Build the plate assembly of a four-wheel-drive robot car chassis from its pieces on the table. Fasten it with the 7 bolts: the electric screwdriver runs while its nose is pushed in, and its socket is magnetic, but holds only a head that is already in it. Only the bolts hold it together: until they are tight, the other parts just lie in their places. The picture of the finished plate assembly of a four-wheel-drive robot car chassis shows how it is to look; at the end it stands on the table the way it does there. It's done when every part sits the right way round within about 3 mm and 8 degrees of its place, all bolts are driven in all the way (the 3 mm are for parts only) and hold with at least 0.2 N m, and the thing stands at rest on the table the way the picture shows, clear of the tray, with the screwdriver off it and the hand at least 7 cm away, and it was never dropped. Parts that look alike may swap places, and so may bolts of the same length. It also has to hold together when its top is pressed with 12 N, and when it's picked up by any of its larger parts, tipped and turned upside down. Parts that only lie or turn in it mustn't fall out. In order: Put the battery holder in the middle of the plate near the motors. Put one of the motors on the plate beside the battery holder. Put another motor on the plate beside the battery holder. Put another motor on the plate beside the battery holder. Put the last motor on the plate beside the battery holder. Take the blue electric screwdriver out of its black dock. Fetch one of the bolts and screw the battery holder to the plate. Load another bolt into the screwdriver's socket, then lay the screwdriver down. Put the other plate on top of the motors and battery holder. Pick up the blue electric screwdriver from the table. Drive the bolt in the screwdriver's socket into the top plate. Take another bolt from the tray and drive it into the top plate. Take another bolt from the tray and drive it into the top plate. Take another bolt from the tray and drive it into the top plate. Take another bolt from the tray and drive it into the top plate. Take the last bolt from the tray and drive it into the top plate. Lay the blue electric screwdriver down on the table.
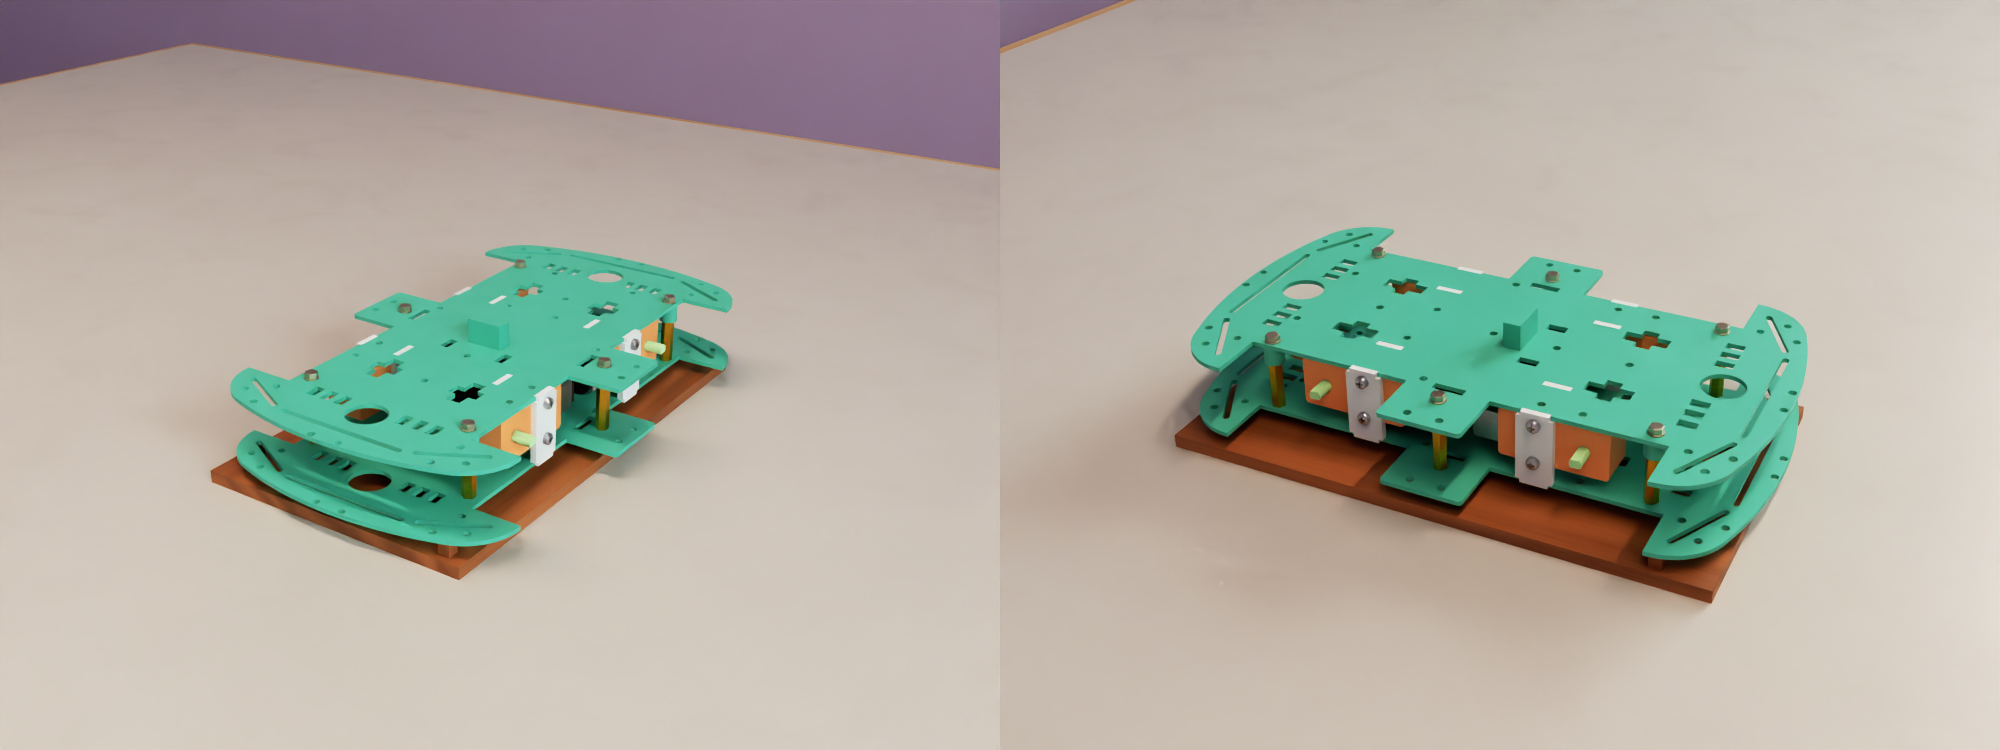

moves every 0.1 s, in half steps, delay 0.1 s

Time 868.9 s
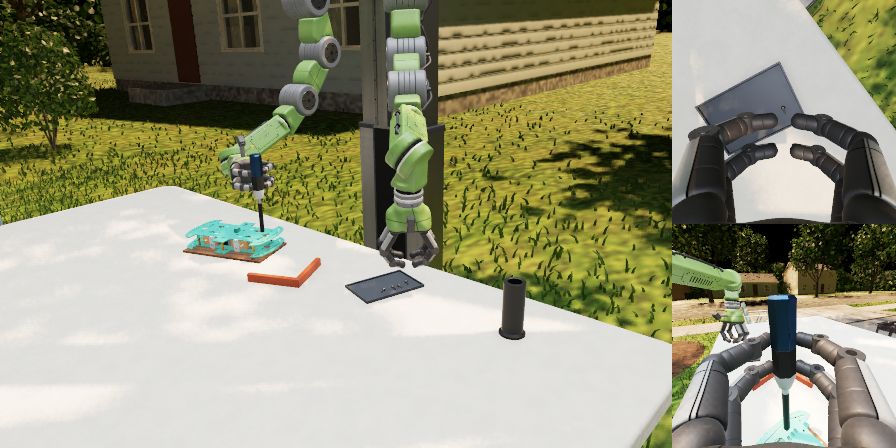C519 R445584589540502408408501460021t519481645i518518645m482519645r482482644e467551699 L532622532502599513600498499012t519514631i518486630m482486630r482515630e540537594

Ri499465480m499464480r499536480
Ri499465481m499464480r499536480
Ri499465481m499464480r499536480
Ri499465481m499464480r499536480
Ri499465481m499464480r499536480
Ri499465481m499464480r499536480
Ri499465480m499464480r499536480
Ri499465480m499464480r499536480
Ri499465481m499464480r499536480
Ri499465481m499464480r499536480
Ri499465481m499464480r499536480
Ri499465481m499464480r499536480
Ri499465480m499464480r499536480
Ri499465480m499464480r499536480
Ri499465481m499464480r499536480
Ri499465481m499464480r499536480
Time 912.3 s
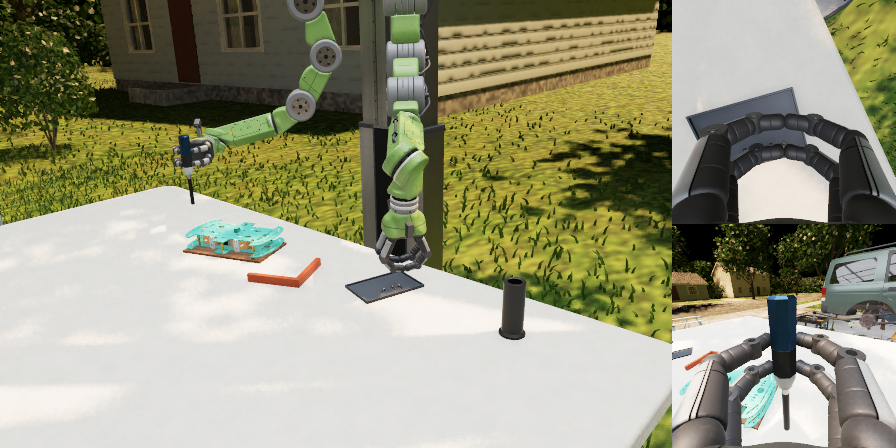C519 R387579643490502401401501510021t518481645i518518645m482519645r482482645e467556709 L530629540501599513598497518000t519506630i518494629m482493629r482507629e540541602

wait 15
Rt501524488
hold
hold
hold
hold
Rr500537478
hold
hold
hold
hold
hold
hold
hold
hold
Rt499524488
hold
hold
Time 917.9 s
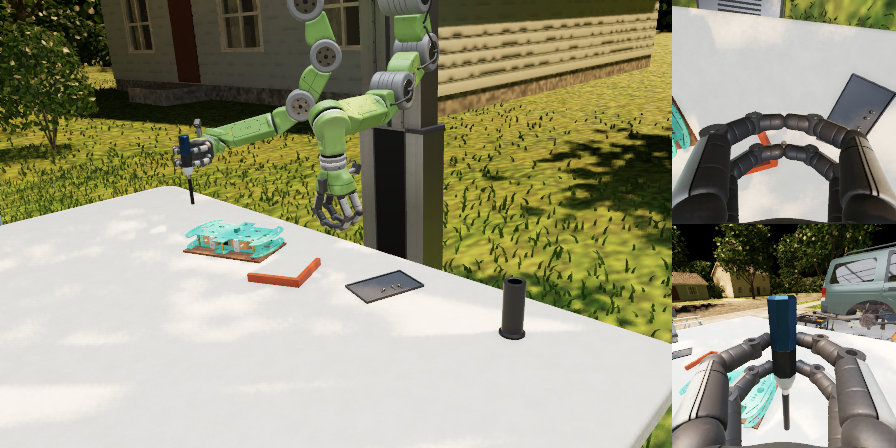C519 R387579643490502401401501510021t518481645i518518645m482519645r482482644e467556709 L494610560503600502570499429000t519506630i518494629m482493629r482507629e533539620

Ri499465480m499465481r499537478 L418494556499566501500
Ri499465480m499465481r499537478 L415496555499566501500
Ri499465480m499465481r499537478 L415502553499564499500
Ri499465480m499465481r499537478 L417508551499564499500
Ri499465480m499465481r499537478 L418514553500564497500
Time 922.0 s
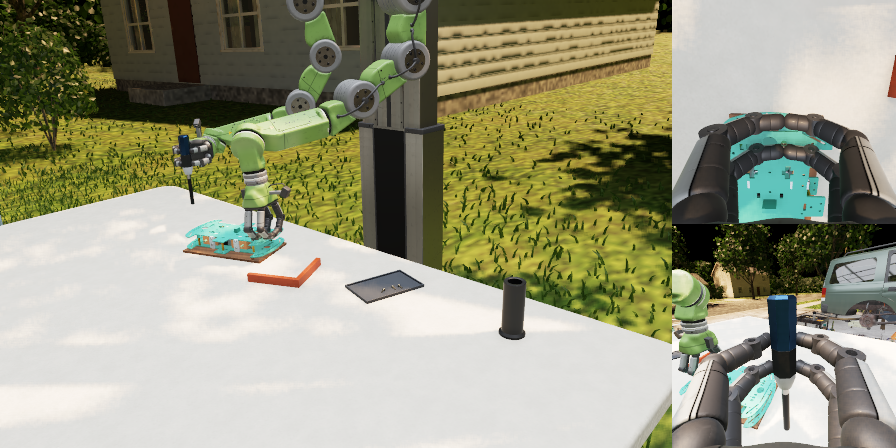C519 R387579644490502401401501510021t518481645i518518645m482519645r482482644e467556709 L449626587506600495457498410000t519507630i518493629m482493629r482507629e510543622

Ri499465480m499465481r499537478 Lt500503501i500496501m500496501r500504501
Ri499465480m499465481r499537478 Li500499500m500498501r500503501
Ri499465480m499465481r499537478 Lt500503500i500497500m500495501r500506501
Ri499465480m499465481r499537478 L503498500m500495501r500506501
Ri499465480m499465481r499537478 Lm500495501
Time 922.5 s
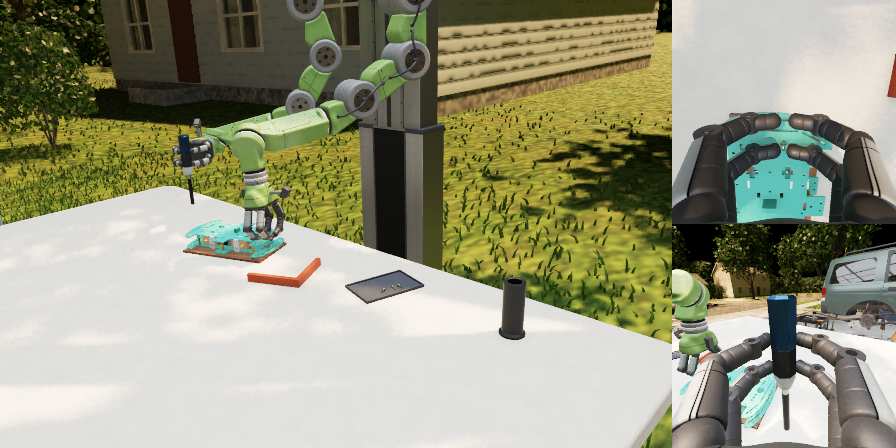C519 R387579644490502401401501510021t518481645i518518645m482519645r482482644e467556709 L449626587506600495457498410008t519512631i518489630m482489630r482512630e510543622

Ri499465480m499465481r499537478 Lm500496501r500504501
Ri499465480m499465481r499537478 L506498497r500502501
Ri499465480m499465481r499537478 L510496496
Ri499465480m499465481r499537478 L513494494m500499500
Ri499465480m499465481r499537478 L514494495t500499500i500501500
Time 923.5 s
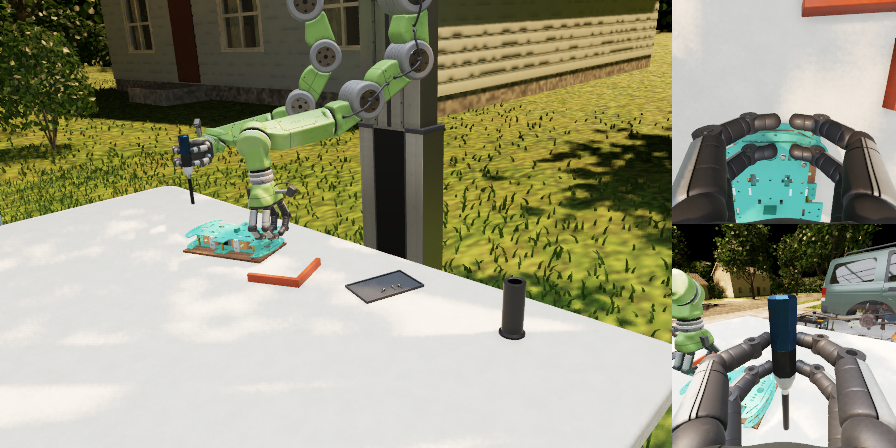C519 R387579644490502401401501510021t519481645i518518645m482518645r482482644e467556709 L453625585506600495457498410006t519512630i518490629m482487629r482513629e513544622

Ri499465480m499465481r499537478 L503500500t500498500i500502500
Ri499465480m499465481r499537478 L499500501t500498500i500502500m500502500r500498500
Ri499465481m499465481r499537478 L497500503t500498500i500502500m500502500r500498500
Ri499465481m499465481r499537478 L497498503t500498500i500503500m500503500r500498500
Ri499465481m499465481r499537478 L497498503t500498500r500498500
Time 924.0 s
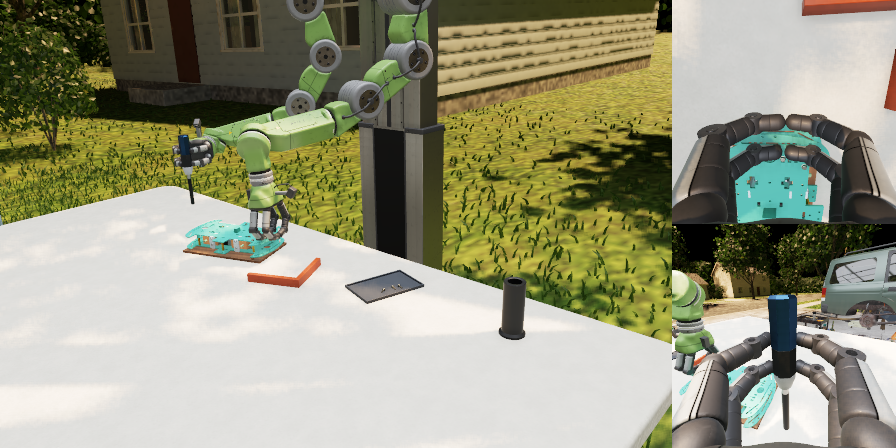C519 R387579644490502401401501510021t519482645i518518645m482519645r482482644e467556709 L452626585506600495457498410000t519509629i518494628m482491628r482508628e513544622

Ri499465481m499465481r499537478 L497498503t500497499i500503499m500502499r500498499
Ri499465481m499465481r499537478 L497498503t500497499m500502499r500497499
Rt499524489i499465481m499465481r499537478 L497498503
Ri499465481m499465481r499537478 L498500504i500503499m500502500
Ri499465480m499465481r499537478 L500496503i500504499
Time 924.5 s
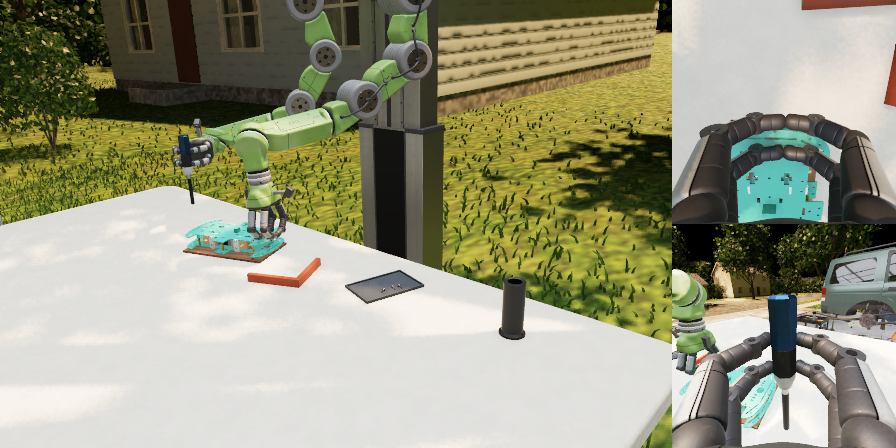C519 R387579644490502401401501510021t519482645i518518645m482519645r482482644e467556709 L451625586506600495457498410000t519507629i518494629m482493628r482506628e512544622

Ri499465480m499465481r499537478 L503492500t500497499m500503499
Ri499465480m499465481r499537478 L504482499t500498500i500502499m500502500r500499500
Ri499465480m499465481r499537478 L504472499t500499500i500500499m500500501r500500501
Ri499465480m499465481r499537478 L493470504t500506501i500492501m500493502r500507502
Ri499465480m499465481r499537478 L480480510t500507501i500491501m500492501r500508502
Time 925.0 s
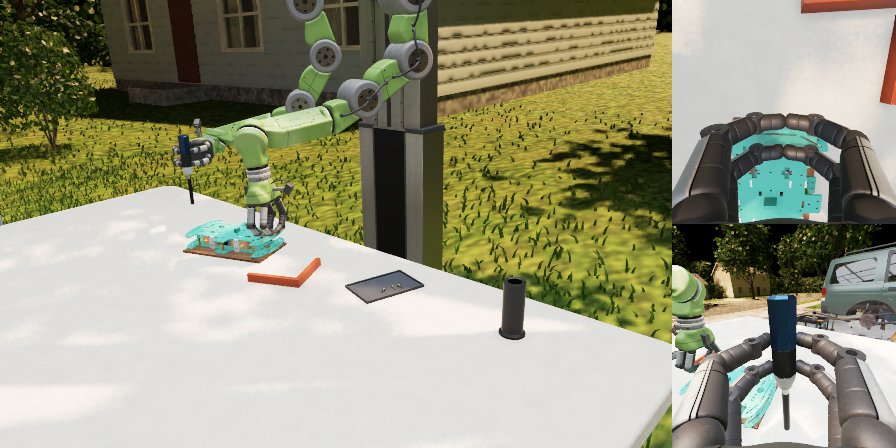C519 R387579644490502401401501510021t518481645i518518645m482519645r482482644e467556709 L451622586506600495457498410000t519507630i518494629m482493629r482507629e513543622

Ri499465480m499465481r499537478 L478492512i500493501m500494501r500506501
Ri499465481m499465481r499537478 Lt500503500
Ri499465481m499465481r499537478
Ri499465480m499465481r499537478
Ri499465480m499465481r499537478
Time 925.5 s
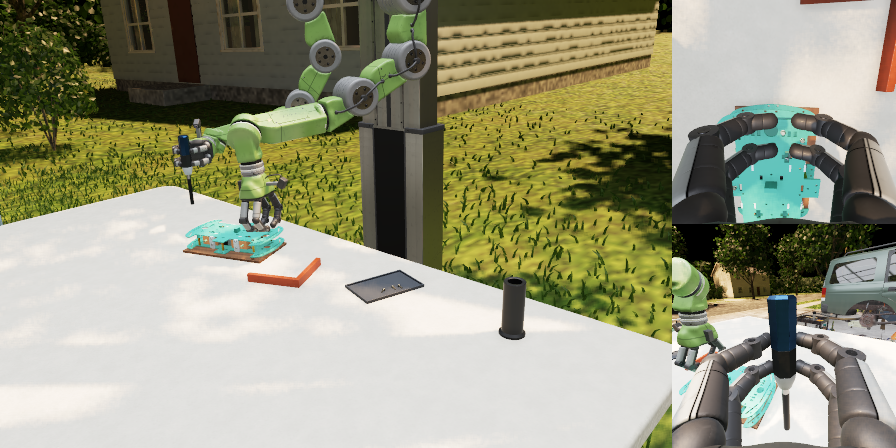C519 R387579644490502401401501510021t518481645i518518645m482519645r482482644e467556709 L447620587506600495457498410013t519514631i518486631m482486631r482514631e510541622

Ri499465481m499465481r499537478
Ri499465481m499465481r499537478
Ri499465481m499465481r499537478
Ri499465480m499465481r499537478
Ri499465481m499465481r499537478 L501498501
Ri499465481m499465481r499537478
Ri499465481m499465481r499537478
Ri499465481m499465481r499537478
Ri499465481m499465481r499537478
Ri499465481m499465481r499537478
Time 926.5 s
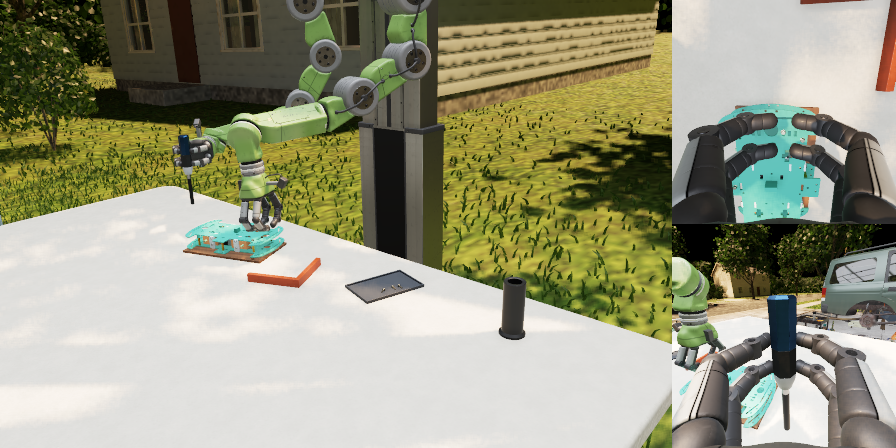C519 R387579644490502401401501510021t518481645i518518645m482519645r482482644e467556709 L447620588506600495457498410013t519515631i518486631m482486631r482514631e510541622

Ri499465481m499465481r499537478
Ri499465481m499465481r499537478
Ri499465481m499465481r499537478
Rt501524488i499465481m499465481r499537478
Ri499465481m499465481r499537478
Ri499465481m499465481r499537478
Ri499465481m499465481r499537478
Ri499465481m499465481r499537478
Ri499465481m499465481r499537478
Ri499465481m499465481r499537478
Ri499465481m499465481r499537478
Ri499465481m499465481r499537478
Ri499465481m499465481r499537478
Ri499465481m499465481r499537478
R507498496500498500500i499465481m499465481r499537478 L503496500
R516498488500496500500i499465481m499465481r499537478 L503486500
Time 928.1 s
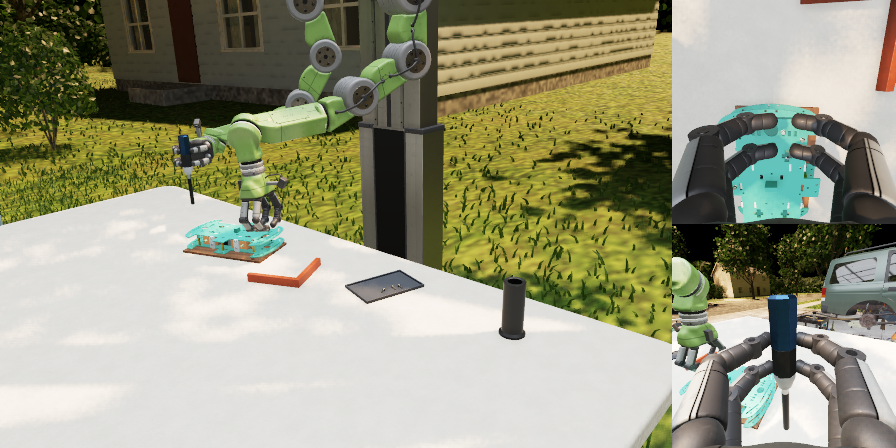C519 R387579644490502401401501510021t519482645i518518645m482519645r482482644e467556709 L447620588506600495457498410013t519515631i518486631m482486631r482514631e510541622

R530496473500490500500t499524489i499465481m499465481r499537478 L507478499499496501500
R549496456499484501500i499465481m499465481r499537478e506494495 L519472491500486503500
R562496441499480501500i499465481m499465481r499537478 L534476480500470503500e524504497
R570498431500476500500i499465481m499465481r499537478e505496493 L547484465498452504500
R571498427500474500500i499465481m499465481r499537478 L560498456500440506500
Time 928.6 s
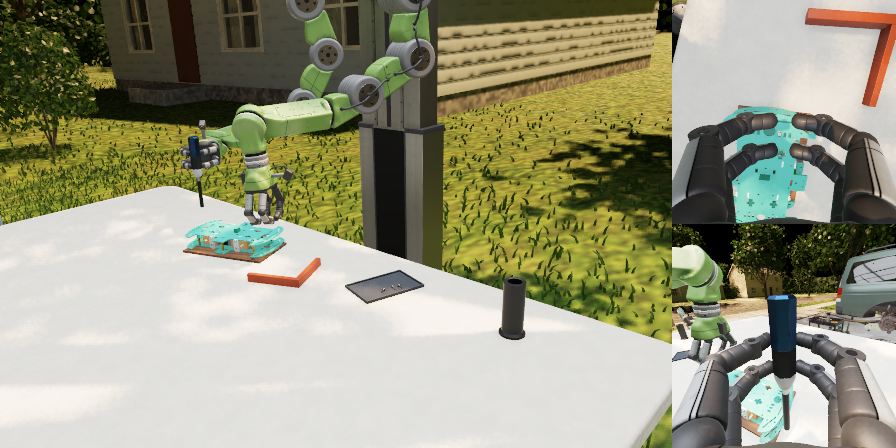C519 R398579633502501400400501498021t518481645i518518645m482519645r482482644e469556709 L451614585505600495470497405013t519515631i518486631m482486631r482514631e513541622

R571494427500474500500i499465481m499465481r499537478 L566502448498432507500
R571498427500474500500i499465481m499465481r499537478 L572510448500428506500
R573496426499474501500i499465481m499465481r499537478 L572506448500426506500
R574496427499474501500i499465481m499465481r499537478 L570506450500428506500
R576496426500474500500i499465481m499465481r499537478 L572506448498428504500
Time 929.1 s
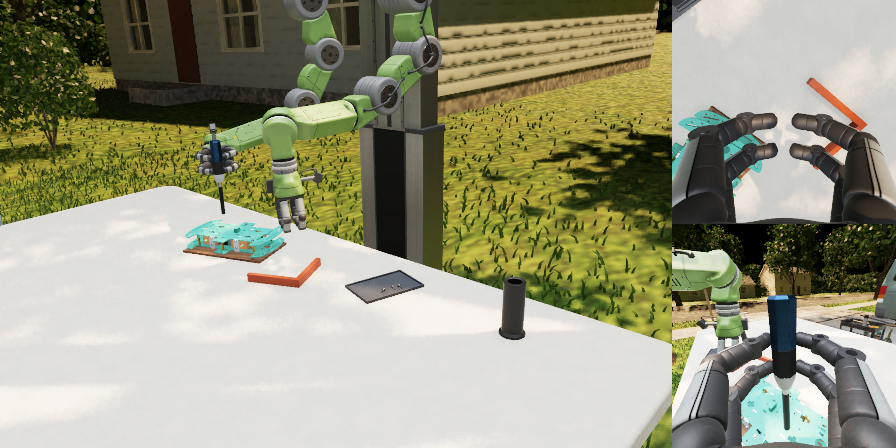C519 R417579614525501403403501475021t518481645i518518645m482519645r482482644e469556706 L469616572502600497532496405013t519515631i518486631m482486631r482514631e524542622

R576496426500474500500i499465481m499465481r499537478 L573506450501428504500
R577496427500474500500i499465481m499465481r499537478 L570508450501428504500
R574496430500474500500i499465481m499465481r499537478 L569508451503428503500
R568502435500476500500i499465480m499465480r499537478 L570504450503428503500
R555510445500482500500i499465480m499465480r499537478 L575504451504428502500
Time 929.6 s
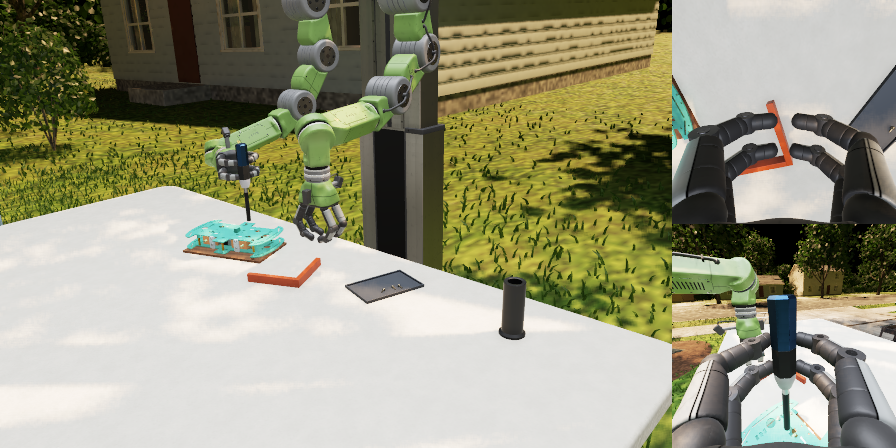C519 R437578596546501411411501454021t518481645i518518645m482519645r482482644e465555700 L487618560499600499583500444013t519515631i518486631m482486631r482514631e531542620

R537520464500488500500i499465481m499465481r499537478 L573506453504428502500e515504484
R521526481501492501500i499465481m499465481r499537478e483498475 L572506451504428502500
R509524495i499465481m499465481r499537478 L573506450506428500500
R500512500i499465481m499465481r499537478 L573502447506428500500
R500508503i499465481m499465481r499537478 L573506450507428499500
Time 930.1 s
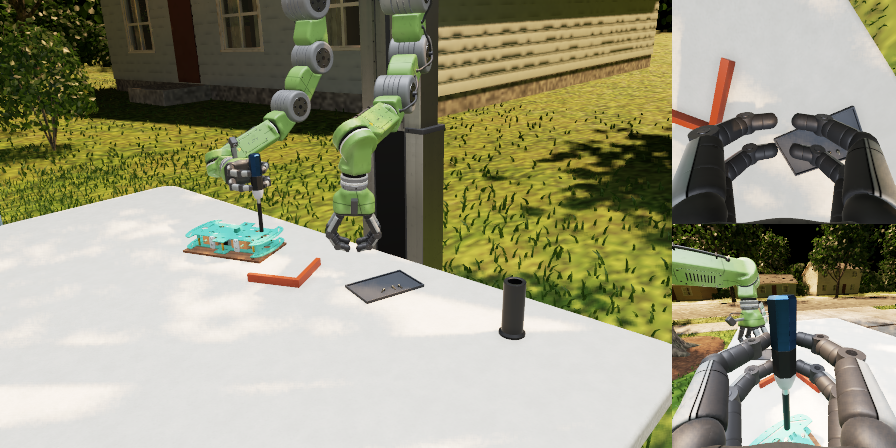C519 R444584589553501415415501447021t518481645i518518645m482519645r482482644e461555693 L505620548497600503600503505013t519515631i518486631m482486631r482514631e535541615

Rt501524488i499465481m499465481r499537478 L573504447507428499500
Ri499465481m499465481r499537478 L573504447508428500500
Ri499465481m499465481r499537478 L570506450508430500500
Ri499465481m499465481r499537478 L567506455507434499500
Ri499465481m499465481r499537478 L557506462507444499500
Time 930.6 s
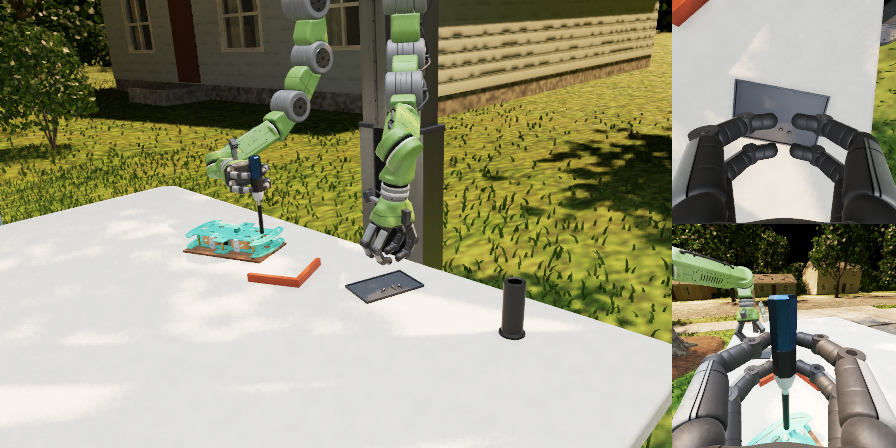C519 R444585589553502415415501447021t519482645i518518645m482519645r482482644e460555693 L523622534493599508577501564013t519515631i518486631m482486631r482514631e539538603

Ri499465481m499465481r499537478 L541504474504458499500
Ri499465481m499465481r499537478 L523500484503474497500
Ri499465481m499465481r499537478 L510498496501488499500
Ri499465481m499465481r499537478
Ri499465481m499465481r499537478
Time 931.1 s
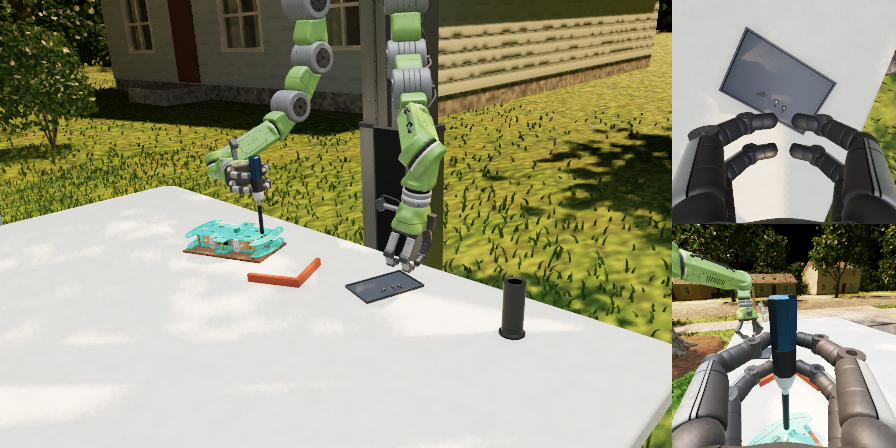C519 R444585589553502415415501447021t519482645i518518645m482519645r482482644e460555693 L530622529491599510557497582013t519515631i518486631m482486631r482514631e542536596

Ri499465481m499465481r499537478
Ri499465481m499465481r499537478
Ri499465481m499465481r499537478
Ri499465481m499465481r499537478
Ri499465481m499465481r499537478
Ri499465481m499465481r499537478
Ri499465481m499465481r499537478
Ri499465481m499465481r499537478
Ri499465481m499465481r499537478
Rt499524489i499465481m499465481r499537478
Ri499465481m499465481r499537478
Ri499465481m499465481r499537478
Ri499465481m499465481r499537478
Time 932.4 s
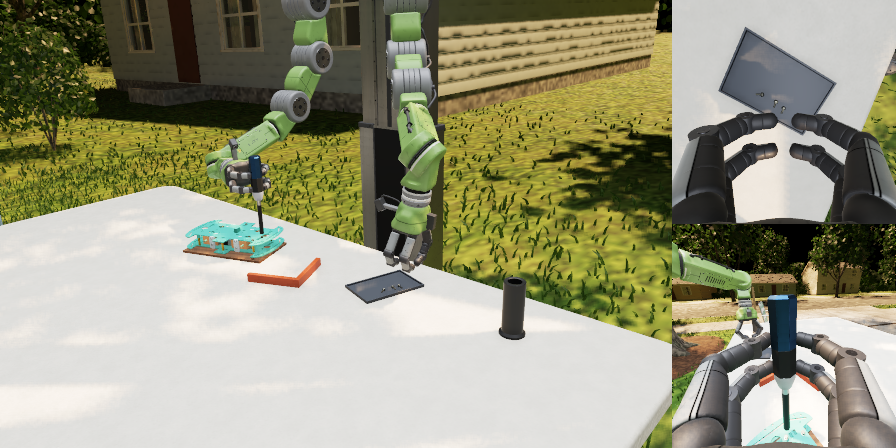C519 R444585589553502415415501447021t518481645i518518645m482519645r482482644e460555693 L530622529491599509557497582013t519515631i518486631m482486631r482514631e542536596

Ri499465481m499465481r499537478
Ri499465481m499465480r499537478
Ri499465481m499465480r499537478
Ri499465481m499465481r499537478
Ri499465481m499465481r499537478
Ri499465481m499465480r499537478
Ri499465481m499465480r499537478
R498498504i499465481m499465480r499537478
R497502511i499465481m499465480r499537478
R496504517i499465481m499465480r499537478
R498506513i499465481m499465480r499537478
R500506506499500501500i499465481m499465480r499537478
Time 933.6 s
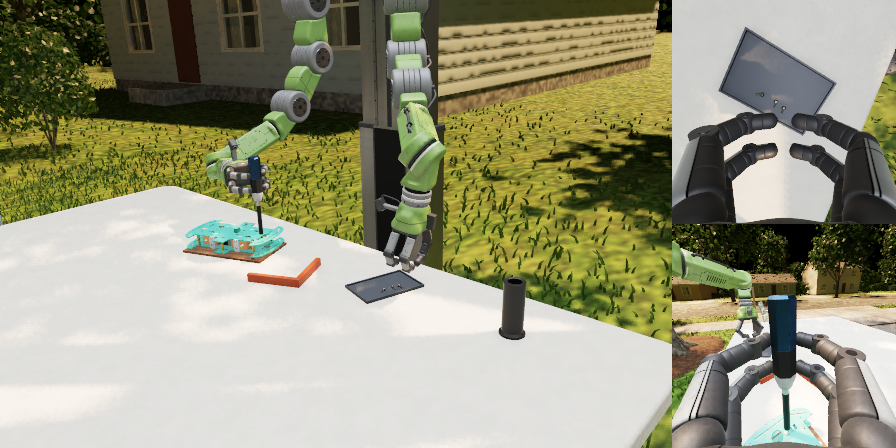C519 R443585590553502415415501447021t518481645i518518645m482519645r482482644e460555693 L530622529491599509557497582013t519515631i518486631m482486631r482514631e542536596

R500506503i499465481m499465480r499537478
R501506504i499465481m499465480r499537478
R500506503i499465481m499465480r499537478
R501506501t501524488i499465481m499465480r499537478
R501508501i499465481m499465481r499537478
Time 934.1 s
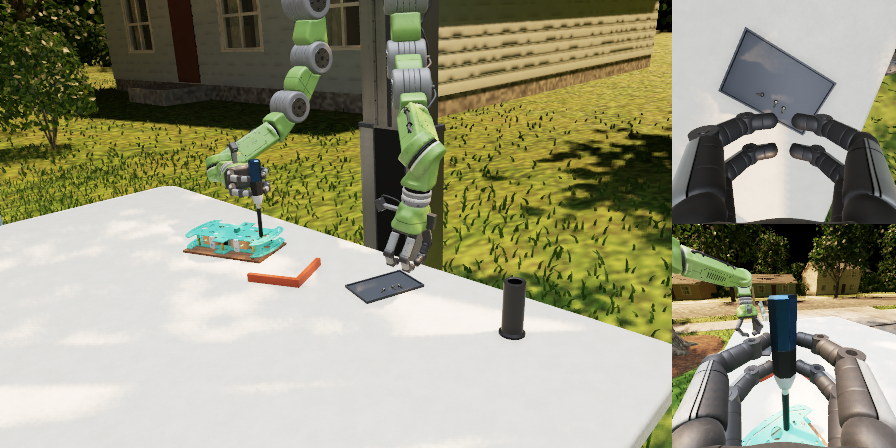C519 R443587590553501415415500447021t518482645i518518645m482518645r482482644e460555693 L530622529491599509557497582013t519515631i518486631m482486631r482514631e542536596

R503510503i499465481m499465481r499537478
R503512503i499465481m499465481r499537478
R503512503i499465481m499465481r499537478
Rt499524489i499465481m499465481r499537478
Ri499465481m499465481r499537478
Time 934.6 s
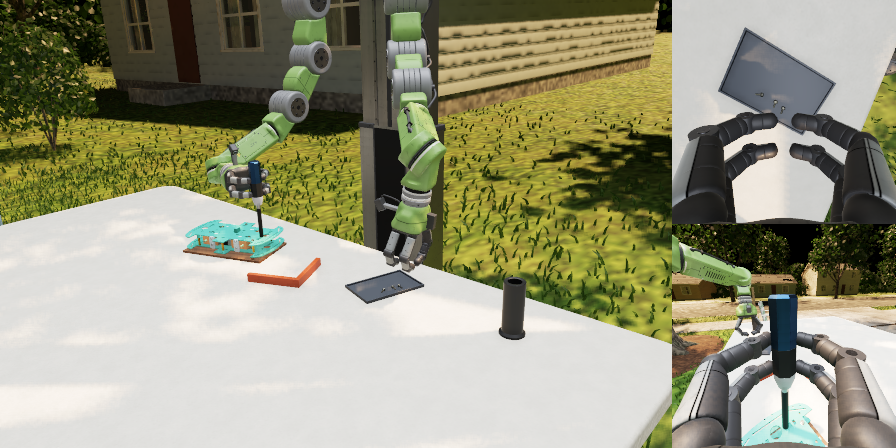C519 R443588590553501415415500447021t519482645i518518645m482518645r482482644e459555692 L530622529491599509557497582013t519515631i518486631m482486631r482514631e542536596

R503500503i499465481m499465481r499537478
R503494503i499465481m499465481r499537478
R501490504i499465481m499465481r499537478
R501488504i499465481m499465481r499537478
R500480503i499465481m499465481r499537478
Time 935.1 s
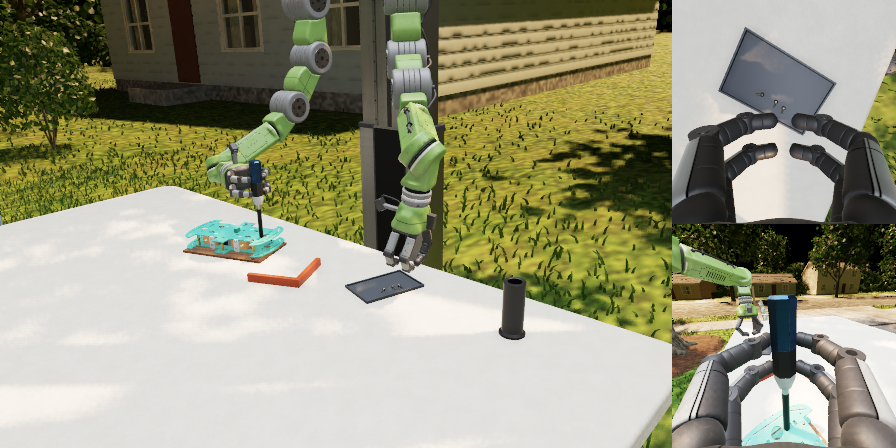C519 R443588590553502415415501447021t518481645i518518645m482519645r482482644e460555693 L530622529491599509557497582013t519515631i518486631m482486631r482514631e542536596

R501478501i499465481m499465481r499537478
R504482499i499465481m499465481r499537478
R507488496i499465481m499465481r499537478
Ri499465481m499465481r499537478
R500496500i499465481m499465481r499537478
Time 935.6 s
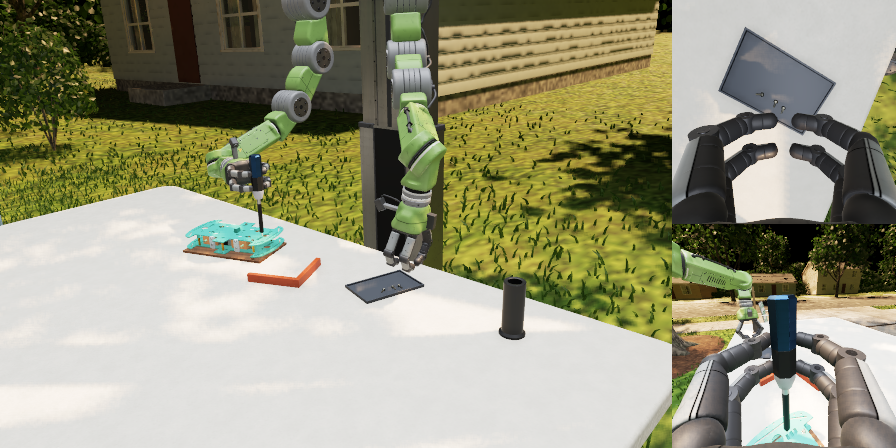C519 R444584589553502415415500447021t518481645i518518645m482519645r482482644e461555694 L530622529491599509557497582013t519515631i518486631m482486631r482514631e542536596

Ri499465481m499465481r499537478
Ri499465481m499465481r499537478
Ri499465481m499465481r499537478
Ri499465481m499465481r499537478
Ri499465481m499465481r499537478
Ri499465481m499465481r499537478
Ri499465481m499465481r499537478
Ri499465481m499465481r499537478
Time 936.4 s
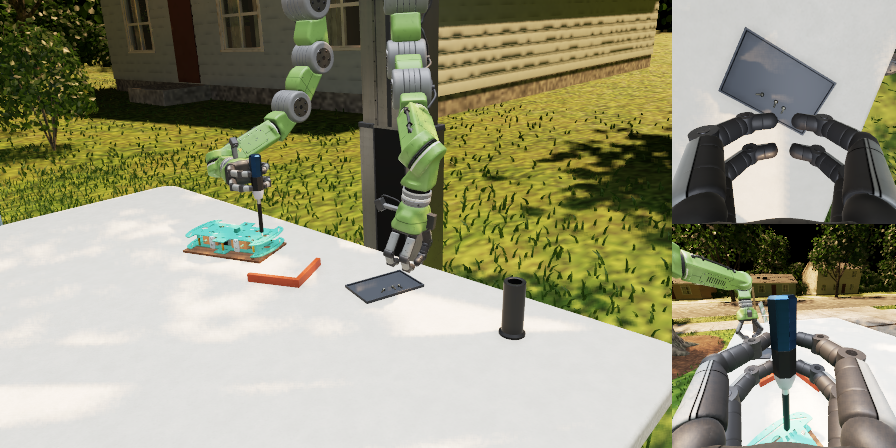C519 R444584589553502415415500447021t518481645i518518645m482519645r482482644e461555694 L530622529491599509557497582013t519515631i518486631m482486631r482514631e542536596

Ri499465481m499465481r499537478
Ri499465481m499465481r499537478
Ri499465481m499465481r499537478
Ri499465481m499465481r499537478
Ri499465481m499465481r499537478
Ri499465481m499465481r499537478
Ri499465481m499465481r499537478
Ri499465481m499465481r499537478
Ri499465481m499465481r499537478
Ri499465481m499465481r499537478
Ri499465481m499465481r499537478
Ri499465481m499465481r499537478
Ri499465481m499465481r499537478
Ri499465481m499465481r499537478
Ri499465481m499465481r499537478
Ri499465481m499465481r499537478
Ri499465481m499465481r499537478
Ri499465481m499465481r499537478
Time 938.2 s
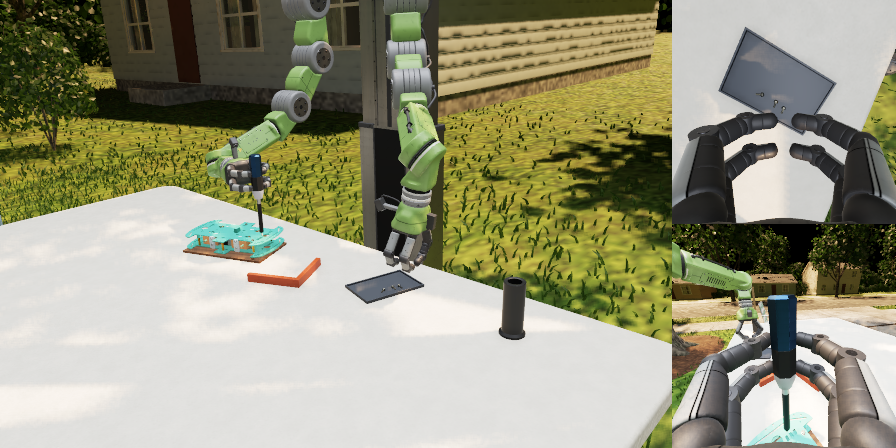C519 R444584589553502415415500447021t518481645i518518645m482519645r482482644e461555694 L530622529491599509557497582013t519515631i518486631m482486631r482514631e542536596

Ri499465481m499465481r499537478
Ri499465481m499465481r499537478
Ri499465481m499465481r499537478
Ri499465481m499465481r499537478
Ri499465481m499465481r499537478
Ri499465481m499465481r499537478
Ri499465481m499465481r499537478
Ri499465481m499465481r499537478
Ri499465481m499465481r499537478
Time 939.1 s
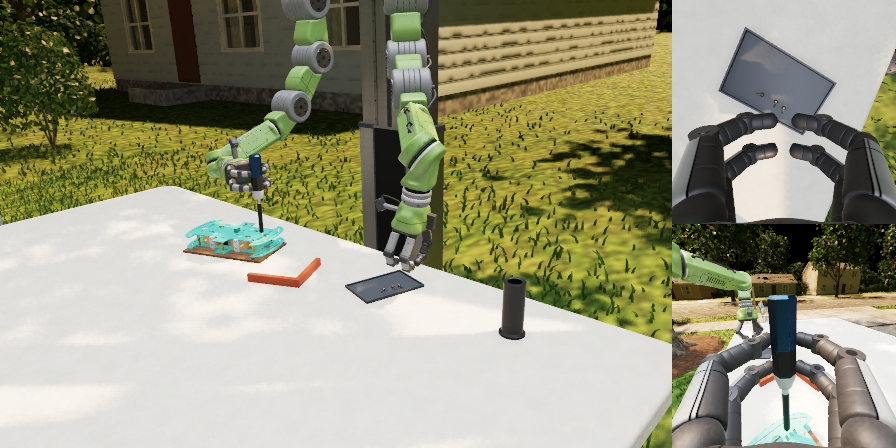C519 R444584589553502415415500447021t518481645i518518645m482519645r482482644e461555694 L530622529491599509557497582013t519515631i518486631m482486631r482514631e542536596

Ri499465481m499465481r499537478
Ri499465481m499465481r499537478
Ri499465481m499465481r499537478
Ri499465481m499465481r499537478
Ri499465481m499465481r499537478
Ri499465481m499465481r499537478
Ri499465481m499465481r499537478
Ri499465481m499465481r499537478
Ri498465481m498465481r499537478
Ri498465481m498465481r499537478
Ri498465481m498465481r499537478
Ri498465481m498465481r499537478
Ri498465481m498465481r499537478
Ri498465481m498465481r499537478
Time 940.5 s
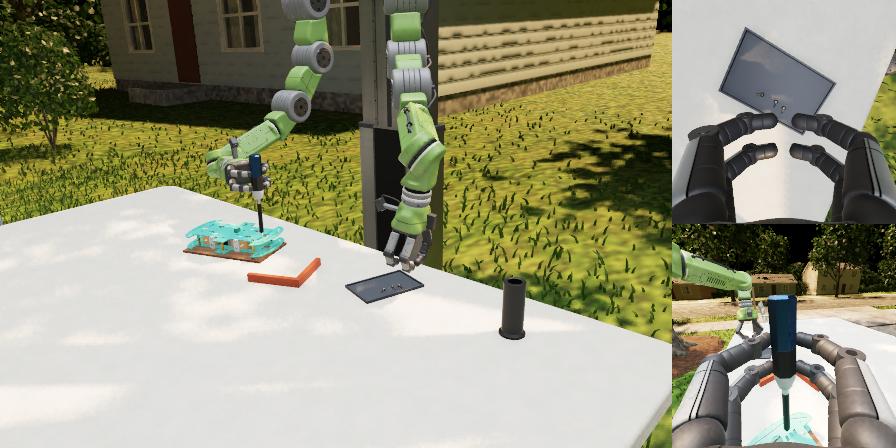C519 R444584589553502415415500447021t518481645i518518645m482519645r482482644e461555694 L530622529491599509557497582013t519515631i518486631m482486631r482514631e542536596

Rt501524488i498465481m498465481r498537478
Ri498465481m498465481r498537478
Ri498465481m498465481r498537478
Ri498465481m498465481r498537478
Ri498465481m498465481r499537478
Ri498465481m498465481r499537478
Ri499465481m499465481r499537478
Ri499465481m499465481r499537478
Ri499465481m499465481r499537478
Ri499465481m499465481r499537478
Ri499465481m499465481r499537478
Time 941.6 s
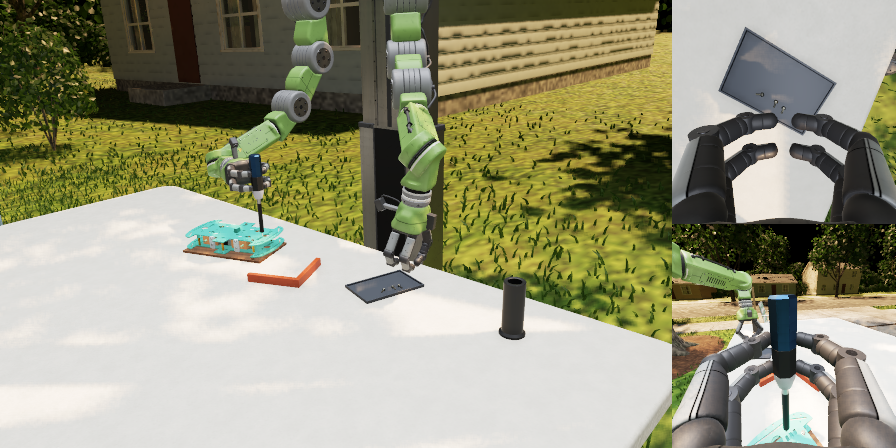C519 R444584589553502415415500447021t519482645i518518645m482518645r482482644e461555694 L530622529491599509557497582013t519515631i518486631m482486631r482514631e542536596

Ri499465481m499465481r499537478
Ri499465481m499465481r499537478
Ri499465481m499465481r499537478
Rt499524489i499465481m499465481r499537478
Ri499465481m499465481r499537478
Ri499465481m499465481r499537478
Ri499465481m499465481r499537478
Ri499465481m499465481r499537478
Ri499465481m499465481r499537478
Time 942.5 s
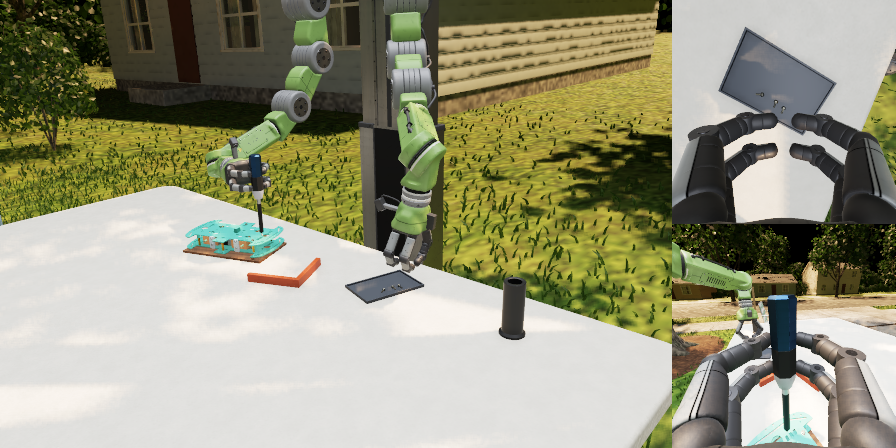C519 R444584589553502415415500447021t518481645i518518645m482519645r482482644e461555694 L530622529491599509557497582013t519515631i518486631m482486631r482514631e542536596

Ri499465481m499465481r499537478
Ri499465481m499465481r499537478
Ri499465481m499465481r499537478
Ri499465481m499465481r499537478
Ri499465481m499465481r499537478
Ri499465481m499465481r499537478
Ri499465481m499465481r499537478
Ri499465481m499465481r499537478
Ri499465481m499465481r499537478
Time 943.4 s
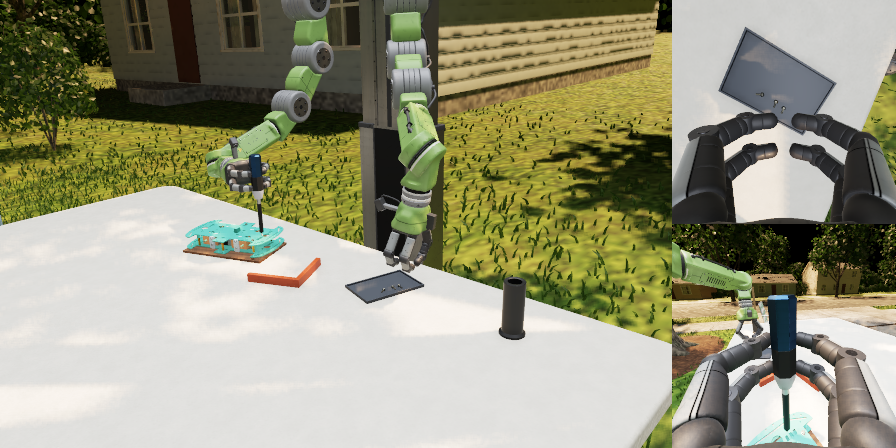C519 R444584589553502415415500447021t518481645i518518645m482519645r482482644e461555694 L530622529491599509557497582013t519515631i518486631m482486631r482514631e542536596

Ri499465481m499465481r499537478
Ri499465481m499465481r499537478
Ri499465481m499465481r499537478
Ri499465481m499465481r499537478
Ri499465481m499465481r499537478
Ri499465481m499465481r499537478
Ri499465481m499465481r499537478
Ri499465481m499465481r499537478
Ri499465481m499465481r499537478
Ri499465481m499465481r499537478
Ri499465481m499465481r499537478
Rt501524488i499465481m499465481r499537478
Ri499465481m499465481r499537478
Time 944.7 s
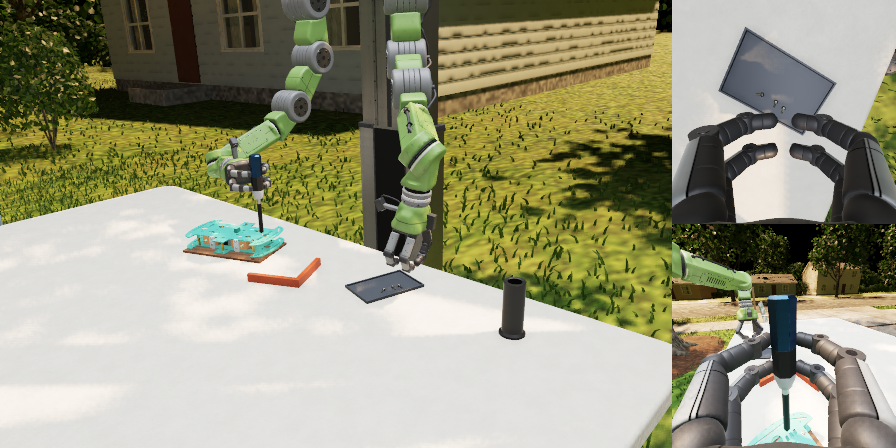C519 R444584589553502415415500447021t518481645i518518645m482519645r482482644e461555694 L530622529491599509557497582013t519515631i518486631m482486631r482514631e542536596

Ri499465481m499465481r499537478
R501496504i499465481m499465481r499537478
R504492513i499465481m499465481r499537478
R507488526i499465481m499465481r499537478
R511482544i499465481m499465481r499537478
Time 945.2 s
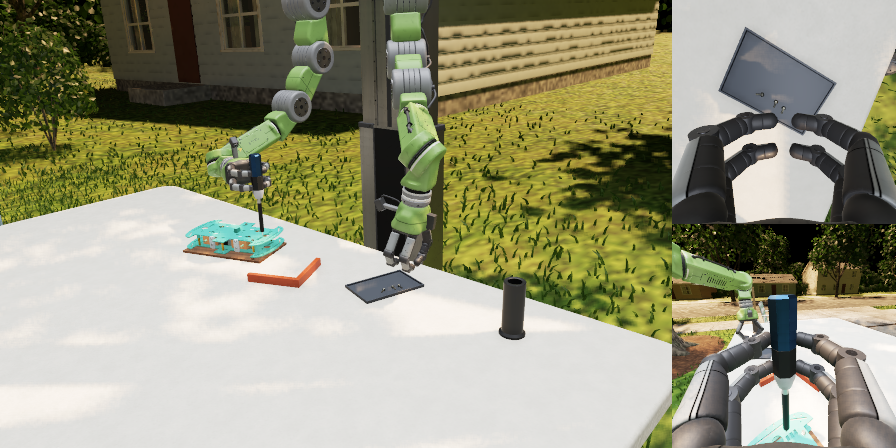C519 R444583590553502415415500447021t519482645i518518645m482518645r482482644e461555694 L530622529491599509557497582013t519515631i518486631m482486631r482514631e542536596

R513478559499500499500i499465481m499465481r499537478
R515484562i499465481m499465481r499537478
R516496550i499465481m499465481r499537478
R511508533i499465481m499465481r499537478
R505516517i499465481m499465481r499537478
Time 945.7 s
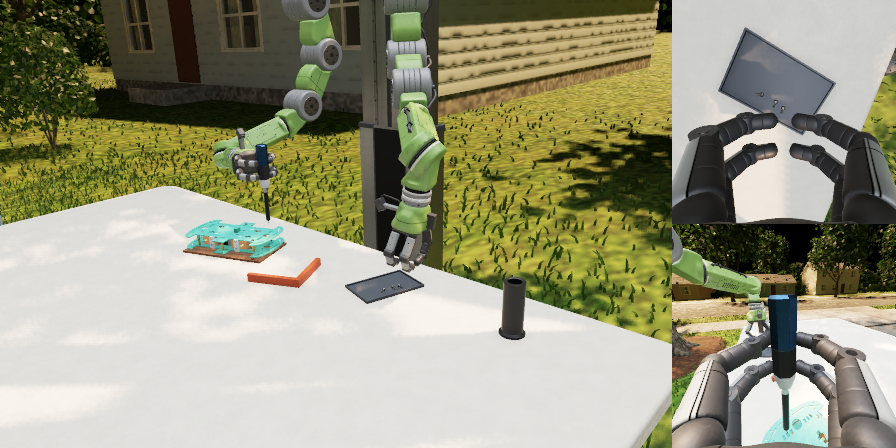C519 R447580602552502415415501448021t519482645i518518645m482518645r482482644e470556704 L530622529491599509557497582013t519515631i518486631m482486631r482514631e542536596

R501518507i499465481m499465481r499537478
R500512503i499465481m499465481r499537478
R500506503t499524489i499465481m499465481r499537478
Ri499465481m499465481r499537478
Ri499465481m499465481r499537478
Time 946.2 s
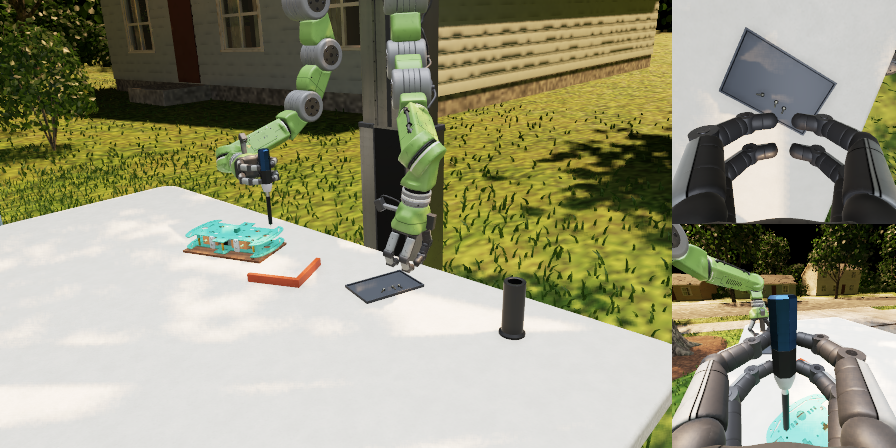C519 R448584604553501415415501447021t519482645i518518645m482518645r482482644e470557704 L530622529491599509557497582013t519515631i518486631m482486631r482514631e542536596

Ri499465481m499465481r499537478
Ri499465481m499465481r499537478
Ri499465481m499465481r499537478
Ri499465481m499465481r499537478
Ri499465481m499465481r499537478
Ri499465481m499465481r499537478
